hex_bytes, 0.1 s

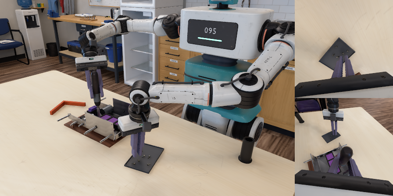R -214 401 908, 20 77 -61, -95 0 -32, 30. L -44 540 703, -8 98 17, -90 0 -43, 9. Base. Camera 577, 0 42 91, 100 1 0

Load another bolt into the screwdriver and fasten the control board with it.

800800800800800800FFF80180281D800800800ECC800800800
